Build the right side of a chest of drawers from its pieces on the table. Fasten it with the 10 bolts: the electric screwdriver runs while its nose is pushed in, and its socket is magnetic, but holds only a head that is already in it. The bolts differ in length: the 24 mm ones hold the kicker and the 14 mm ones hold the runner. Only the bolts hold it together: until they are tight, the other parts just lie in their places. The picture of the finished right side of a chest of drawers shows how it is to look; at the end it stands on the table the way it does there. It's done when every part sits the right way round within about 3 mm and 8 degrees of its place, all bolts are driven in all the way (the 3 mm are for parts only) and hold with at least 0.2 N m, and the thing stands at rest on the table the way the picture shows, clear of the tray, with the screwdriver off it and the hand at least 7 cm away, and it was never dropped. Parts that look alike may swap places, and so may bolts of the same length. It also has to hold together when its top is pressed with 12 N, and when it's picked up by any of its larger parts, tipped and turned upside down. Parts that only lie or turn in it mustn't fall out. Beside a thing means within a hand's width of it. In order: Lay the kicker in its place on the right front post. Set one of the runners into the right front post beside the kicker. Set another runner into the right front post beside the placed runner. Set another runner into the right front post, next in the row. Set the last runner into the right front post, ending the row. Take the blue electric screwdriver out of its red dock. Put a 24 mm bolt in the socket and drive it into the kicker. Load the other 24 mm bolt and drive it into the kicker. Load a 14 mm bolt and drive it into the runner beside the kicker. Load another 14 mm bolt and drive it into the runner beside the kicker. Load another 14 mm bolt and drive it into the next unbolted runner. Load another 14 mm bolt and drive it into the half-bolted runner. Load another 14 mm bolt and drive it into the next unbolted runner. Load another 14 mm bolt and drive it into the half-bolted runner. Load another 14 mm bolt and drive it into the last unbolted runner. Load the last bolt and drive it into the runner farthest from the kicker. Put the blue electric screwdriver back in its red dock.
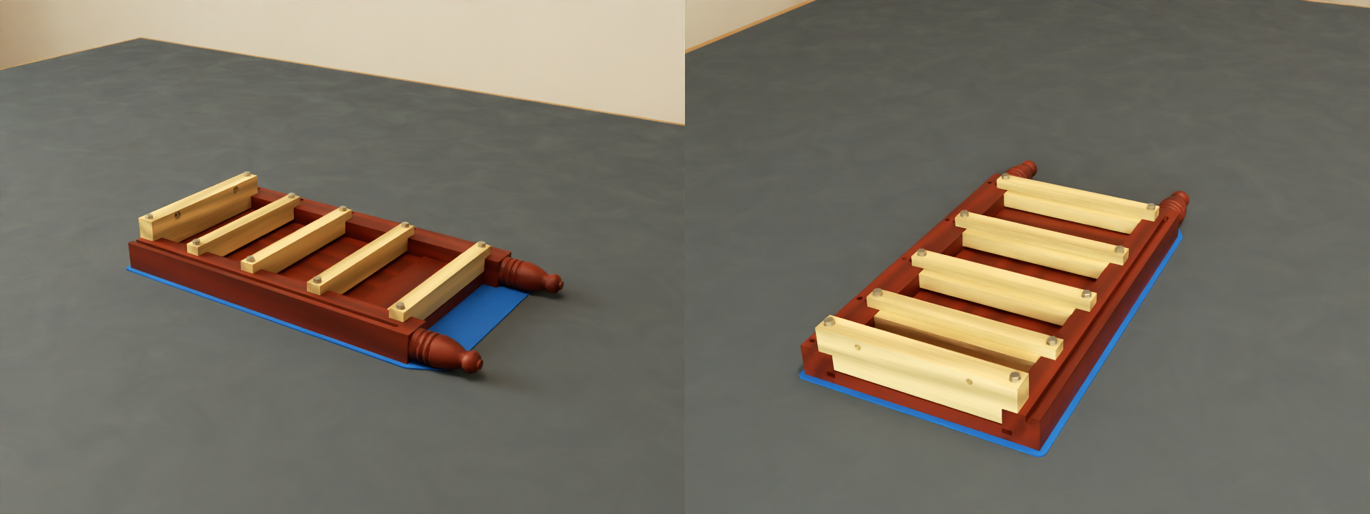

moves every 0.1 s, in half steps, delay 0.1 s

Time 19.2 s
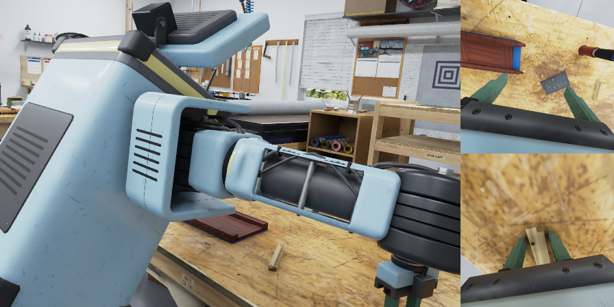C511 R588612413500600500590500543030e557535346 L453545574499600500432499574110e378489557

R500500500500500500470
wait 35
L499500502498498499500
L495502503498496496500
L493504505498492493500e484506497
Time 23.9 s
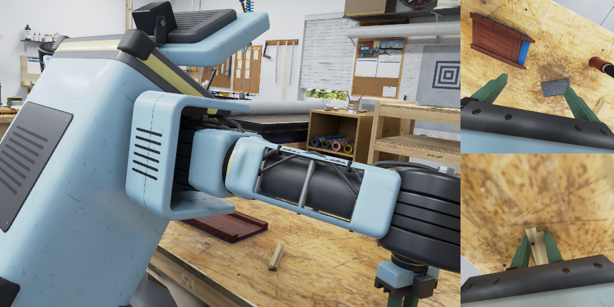C511 R588612413500600500590500543028e557535346 L449549577521597492419522554110e363500555

L503518500483476474500e463548494
L510520495481478473500e464556498
L518522492478480473500e473560500
L526522488476480473500e479564503
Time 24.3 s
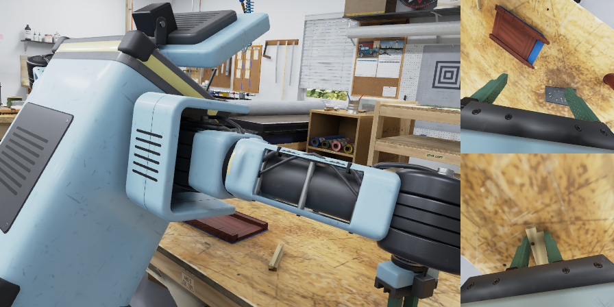C511 R588612413500600500590500543028e557535346 L450553576542589484418545535110e356512554

L534520482476482473500e485570505
L541516480476486473500
L544514480476490476500e502570510
Re500500500 L546508481479494479500e511570512
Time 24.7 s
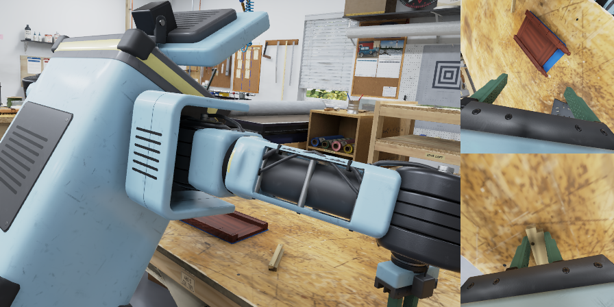C511 R588612413500600500590500543028e557535346 L458557572561575474425565514110e354527556

L546506481483500480500e518562516
L547504483488504484500e525550517
L550506480489506488500e532550521
Re500496500 L552498477494508489500e540542522
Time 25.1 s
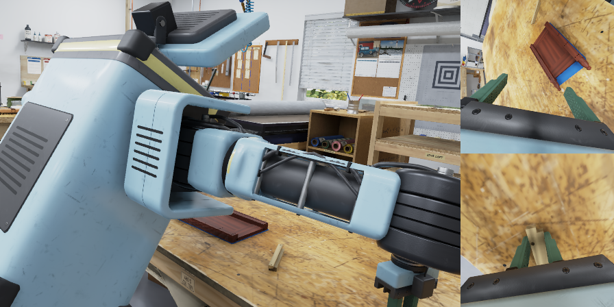C511 R588612413500600500590500543028e557535346 L468559568570563465435576506110e360539560

L556498469495512490500e545538524
L559494466495514490500e550526525
L563492462497514492500e555522525
L561488458501516493500e558514525
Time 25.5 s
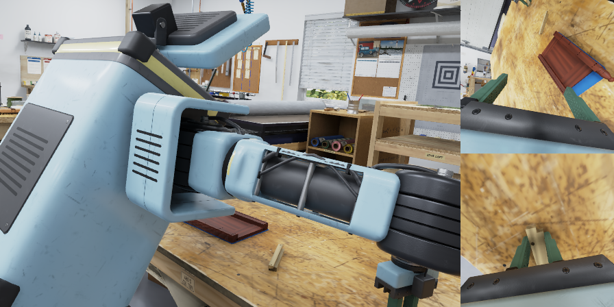C511 R588612413500600500590500543028e557535346 L481558561570556456441581508110e372546565

L559490454502516494500e560506523
L558486452503518497500e562498523
L555484453505518497500e564490521
R500500500 L551488451507516498500e561486519
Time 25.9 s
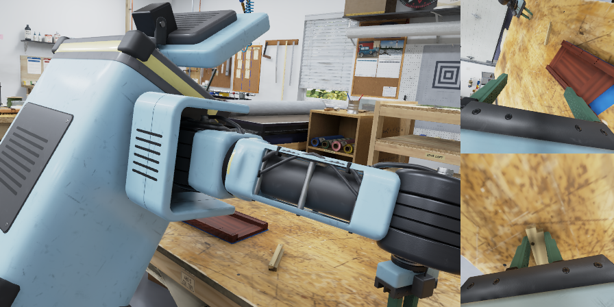C511 R588612413500600500590500543028e557535346 L494555550566554448446582517110e386546570

L546486450508516499500e559480515
L542486452510516501500e558476513
L538490456510514501500e553472512
Re500498500 L534492458511514502500e550470510
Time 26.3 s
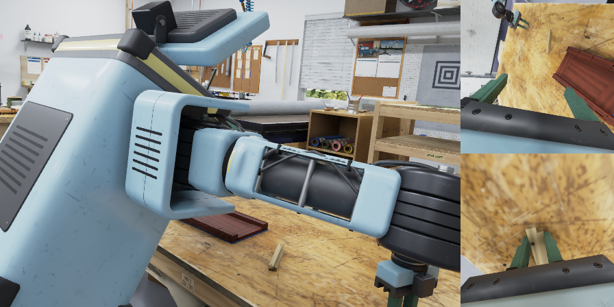C511 R588612413500600500590500543028e557535346 L504553540559558444449581530110e399541573

L529488461511512502500e546466506
L525494466511510502500e540468503
L522498469511510502500e537470500
L518494473511508502500
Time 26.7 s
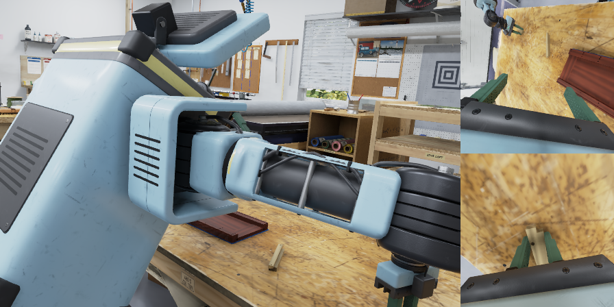C511 R588612413500600500590500543028e557534346 L510551531553564444451577541110e408534574

L516496479511506502500e528472501
Re497508497 L513500482509506502500
L509496484509506502500
L508496488507504501500
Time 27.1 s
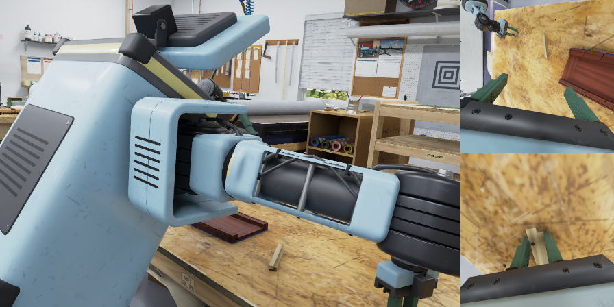C511 R588612413500600500590500543028e557534346 L513550526549569447452572550110e414528574

L505506494504502501500e510488498
L504498495
L501498496502500501500
hold
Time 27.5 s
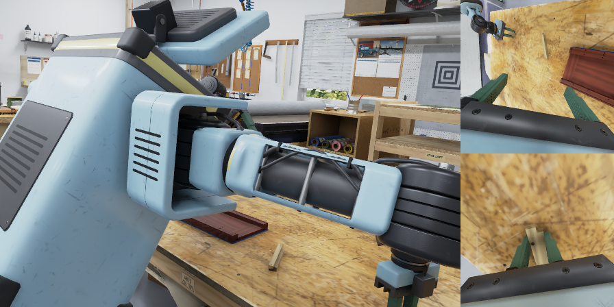C511 R588612413500600500590500543028e557533346 L514550525548571448452570553110e415527573

hold
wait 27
R500498500
R500490500
R500478500
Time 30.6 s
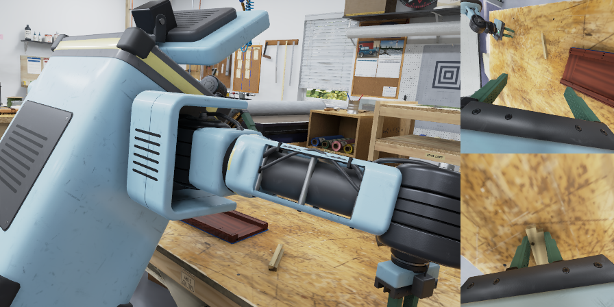C511 R588612413500600500590500543028e557533346 L514550525547572449452570553110e415526573

R499460502
R495450506502502501500
R487452521503508503500
R480460538505516507500
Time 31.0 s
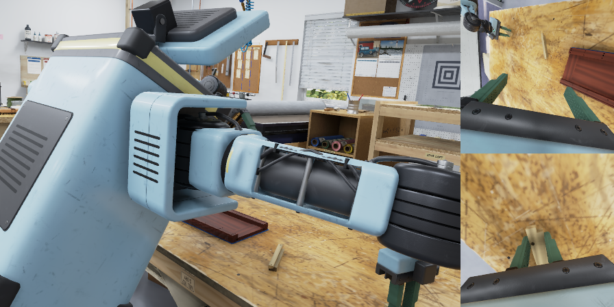C511 R587603414499600501591500541028e556532345 L514550525547572449452570553110e415526573

R470470564509522511500
R461478580512526513500
R457486585511530515500
R457488585510530516500
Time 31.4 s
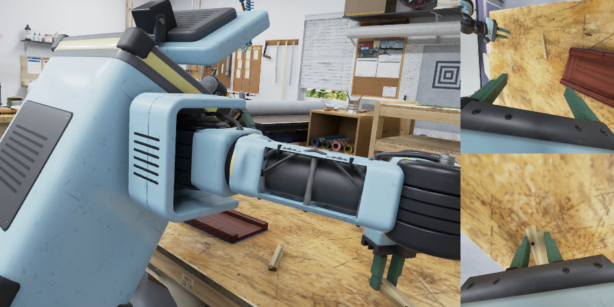C511 R580597429492599509597506525028e561532352 L514550525547572449452570553110e415526573

R456486586511530518500e529494549
R456482589511530518500
R456480589508530518500
R456482586507530519500
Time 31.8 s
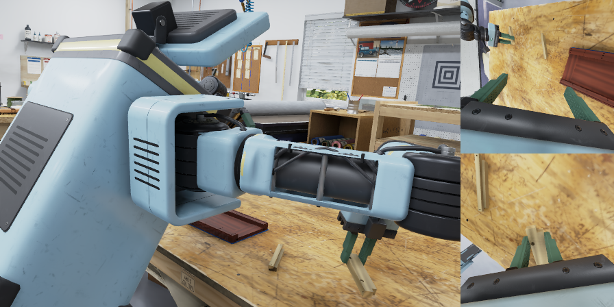C511 R570593448482597519598518502028e568531364 L514550525547572449452570553110e415527573

R456484586508528521500
R456484586508528521500 L500502500500500500460
R456482586506528521500e517496560 L499508502500500500460
R456480589506528521500 L499518502500500500460
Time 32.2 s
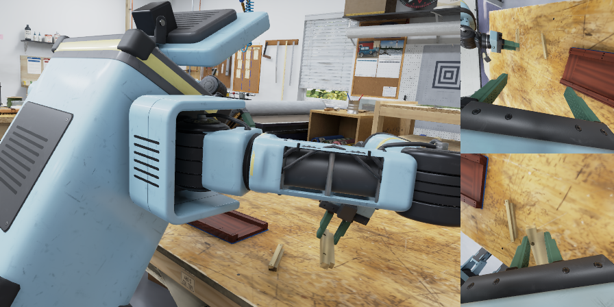C511 R561590468472592529593533482028e572531377 L514550525547572449452570553100e415527573

R456480589504528522500 L500532500498500499460
R457484588504526525500 L500544497498500499460
R459484586504526525500 L503548497500500500467
R457484588503526524500e504502565 L504548495
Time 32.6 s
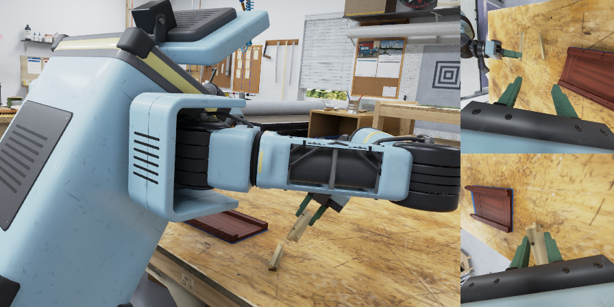C511 R551586488463585538579550465028e574533391 L514558525548571448452570552043e414531573

R456482586503524524500 L509544489
R456482584502524525500 L513538485e513512498
R458482581502524525500 L517534483
R460484576500520524500 L519528482
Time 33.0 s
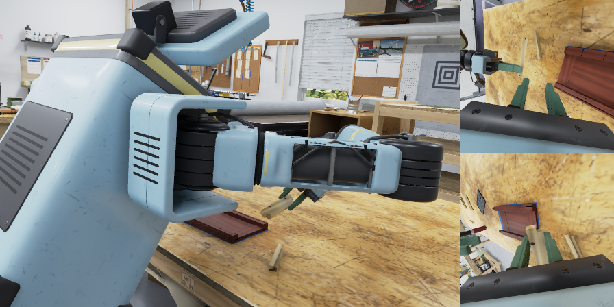C511 R542582507456576547560564453028e574533406 L517567522547571448452570553031e417535573

R460490566500514518500 L516526482
R464492553501510511500 L513518485
R472496534 L509512489
R483498517 L505508494
